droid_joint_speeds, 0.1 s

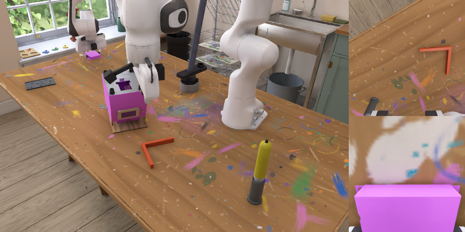R joints -52 25 -19 148 43 11 -197, 129 -764 16, 0 0 -100, -100 10 0, 80. L joints 8 -5 -10 124 -1 61 -29, 578 378 332, 0 0 -100, -46 -89 0, 36. Camera 1031 974 735, -58 -61 -54, -73 69 0

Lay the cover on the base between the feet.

[0.01, 0.00, 0.00, 0.00, -0.01, -0.01, 0.01, 0.50, 0.00, 0.00, 0.00, 0.00, 0.00, 0.00, 0.00, 0.55]
